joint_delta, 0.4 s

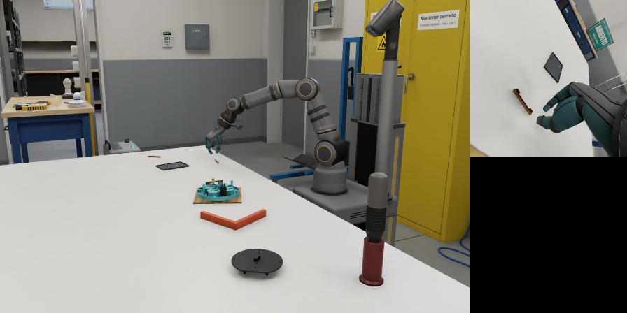R joints 65 17 21 94 14 40 -55, 427 -328 40, -8 -18 -98, 100 -6 -7, 5, tips 13 27 104, 13 52 105, 5 37 62. Torso joints 309. Base. Camera 1070 1349 448, -39 -89 -23, -91 41 -1

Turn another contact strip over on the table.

R471457494567471432543499t500501500i500499500m500500501
